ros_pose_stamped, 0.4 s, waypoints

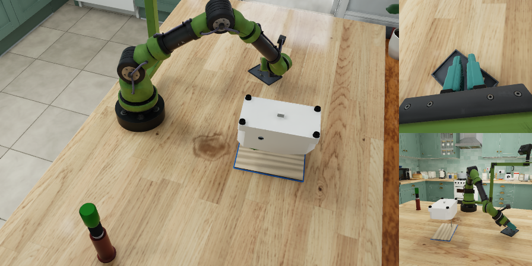R 370 383 41, -25 76 -60, 95 31 0, 12. Camera 497 -789 904, -22 63 -74, 94 34 0
pose: {position: {x: 0.3702, y: 0.3829, z: 0.0410}, orientation: {x: -0.527, y: -0.724, z: -0.260, w: 0.362}}
gripper: {position: 0.0123}

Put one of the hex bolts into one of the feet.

pose: {position: {x: 0.3696, y: 0.3828, z: 0.0214}, orientation: {x: -0.524, y: -0.726, z: -0.259, w: 0.362}}
gripper: {position: 0.0121}
